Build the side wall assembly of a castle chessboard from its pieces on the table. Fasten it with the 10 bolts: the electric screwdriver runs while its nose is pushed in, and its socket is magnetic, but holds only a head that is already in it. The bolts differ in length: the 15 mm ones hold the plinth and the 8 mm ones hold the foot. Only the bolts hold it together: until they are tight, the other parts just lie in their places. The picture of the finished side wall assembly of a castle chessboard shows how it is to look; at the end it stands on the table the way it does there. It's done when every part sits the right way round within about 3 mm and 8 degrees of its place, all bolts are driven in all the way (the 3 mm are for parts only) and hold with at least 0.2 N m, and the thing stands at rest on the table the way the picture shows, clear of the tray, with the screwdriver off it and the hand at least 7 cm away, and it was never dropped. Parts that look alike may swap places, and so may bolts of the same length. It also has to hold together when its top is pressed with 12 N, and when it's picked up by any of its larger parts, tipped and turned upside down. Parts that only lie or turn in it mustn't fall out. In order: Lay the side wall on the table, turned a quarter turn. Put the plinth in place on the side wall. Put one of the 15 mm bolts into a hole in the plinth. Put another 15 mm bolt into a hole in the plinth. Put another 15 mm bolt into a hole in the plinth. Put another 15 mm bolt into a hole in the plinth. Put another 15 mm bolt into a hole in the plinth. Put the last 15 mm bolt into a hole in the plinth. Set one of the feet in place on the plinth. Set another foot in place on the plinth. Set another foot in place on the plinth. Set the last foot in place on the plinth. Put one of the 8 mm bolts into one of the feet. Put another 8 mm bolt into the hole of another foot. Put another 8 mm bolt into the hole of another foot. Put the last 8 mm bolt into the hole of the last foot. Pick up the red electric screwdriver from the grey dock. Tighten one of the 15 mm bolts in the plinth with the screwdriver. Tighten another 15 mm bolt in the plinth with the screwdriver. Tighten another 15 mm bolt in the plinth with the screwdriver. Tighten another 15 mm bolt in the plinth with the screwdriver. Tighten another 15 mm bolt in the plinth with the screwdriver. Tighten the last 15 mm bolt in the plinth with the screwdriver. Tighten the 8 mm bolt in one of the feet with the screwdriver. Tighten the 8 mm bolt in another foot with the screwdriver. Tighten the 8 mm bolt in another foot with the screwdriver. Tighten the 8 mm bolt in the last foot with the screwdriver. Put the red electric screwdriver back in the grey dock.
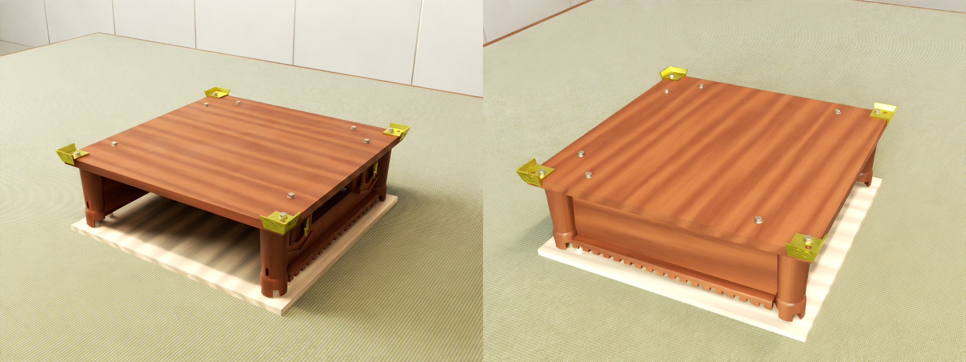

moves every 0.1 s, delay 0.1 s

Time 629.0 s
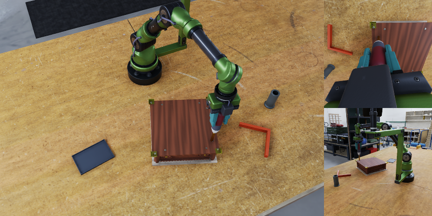C554 R549713392500600490403498476033e508654463

hold
hold
R497503497
hold
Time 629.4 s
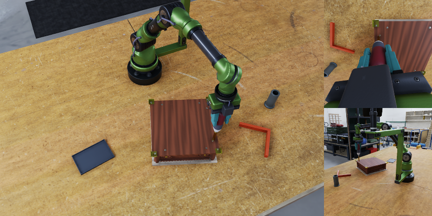C554 R551714392503600491403501476033e508654463

R497504497
hold
hold
hold
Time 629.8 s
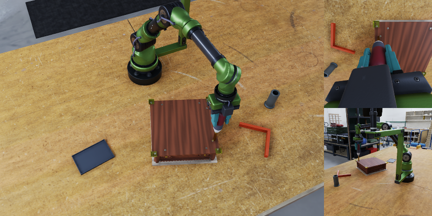C554 R551714392505599490403502476033e507654463

R496505500
R496504500
R496505500
hold
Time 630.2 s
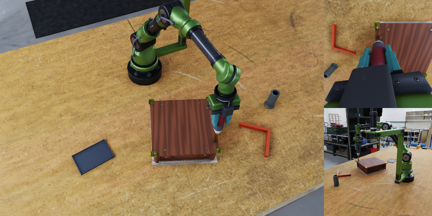C554 R551714391505599489403502476033e507654463

R496505500
hold
hold
R495505500
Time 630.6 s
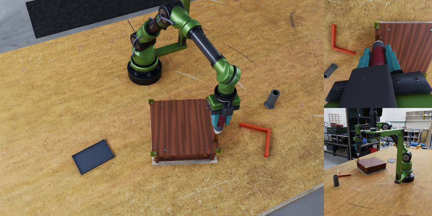C554 R551714391505599489403502476033e507654464

hold
hold
R499506505
R501507505
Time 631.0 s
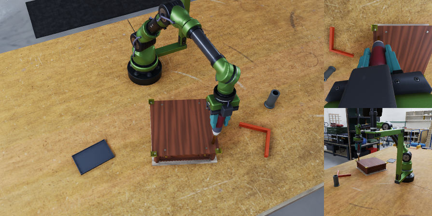C554 R550714390502599486403499476033e507654464

hold
hold
hold
hold
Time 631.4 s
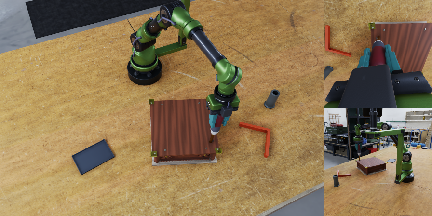C554 R549715391499599489403496476033e508654463

hold
R499504495
hold
hold
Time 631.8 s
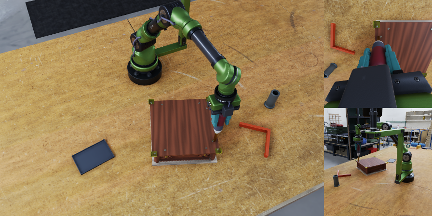C554 R551715391505599489403502476033e507654463

R497506503
hold
hold
hold
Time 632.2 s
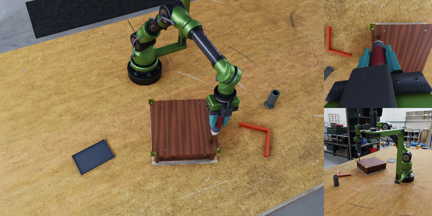C554 R549715391499599488403496476033e508654464

hold
hold
hold
hold
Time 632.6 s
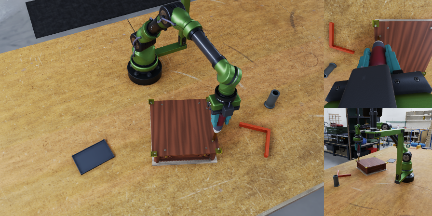C554 R551715392504599490403502475033e508654463

R495506500
hold
hold
hold
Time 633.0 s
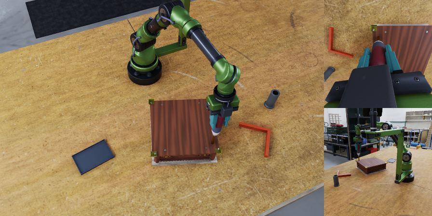C554 R549715390501599486403498476033e507654464

hold
hold
hold
hold
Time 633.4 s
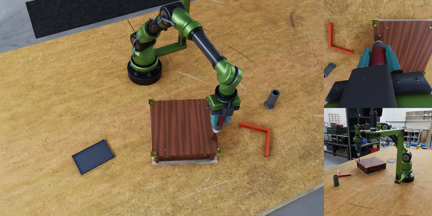C554 R551715392503600491403501476033e508654463

hold
R496506502502501504490
R498507505504500503490
R501507505505500501490
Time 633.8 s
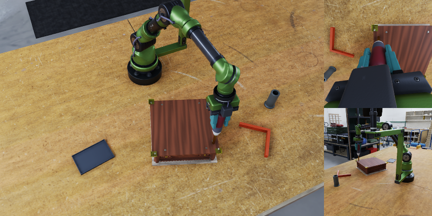C554 R550715390503599486403499476033e507653464

R503506505504500500490
hold
hold
hold
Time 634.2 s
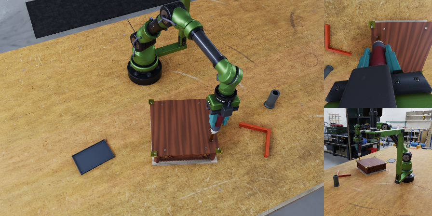C554 R549715392499600491403497476033e508655463

R498505496
hold
hold
hold
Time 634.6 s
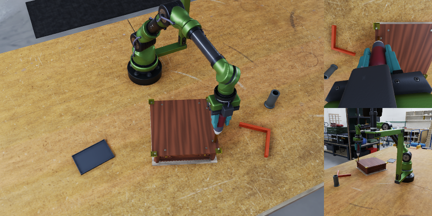C554 R551715390505599487403502476033e507653464

R500506505504500502500
hold
hold
hold
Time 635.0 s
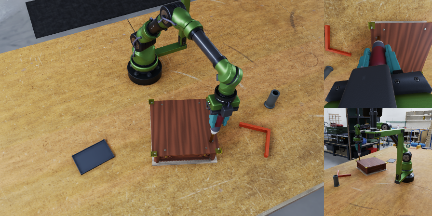C554 R549715391499599490403496476033e508655463

R500505496
hold
Re497500497
R496504502
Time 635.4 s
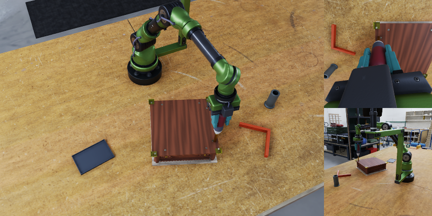C554 R551715391505599488403502476033e507654464

R499503505
R502500505
R505495502
R504493498
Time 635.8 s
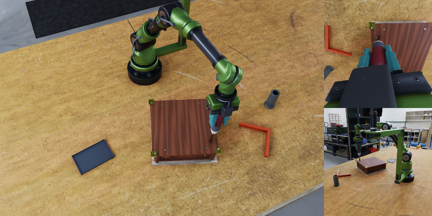C554 R549714391499599490403496476033e507654462

R503490497
R502487497
R502487496
R501489496
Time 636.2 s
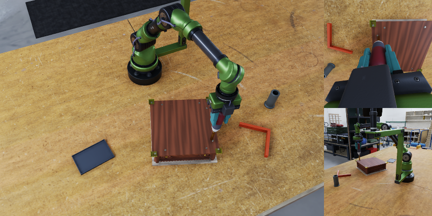C554 R550711391500600491403498476033e507655462

R501493496
R501495495
R501497496
R501498498
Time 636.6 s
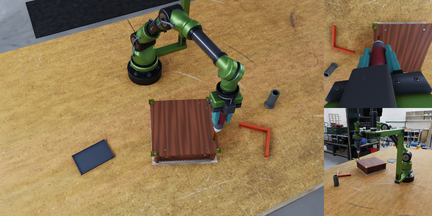C554 R550708389502599490403499476033e507656461

hold
hold
hold
hold
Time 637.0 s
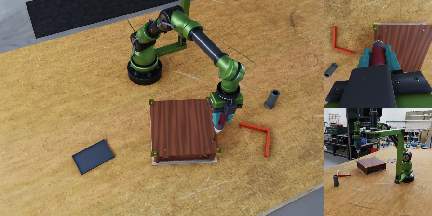C554 R551708389502599490403499476033e508656460

hold
hold
hold
hold
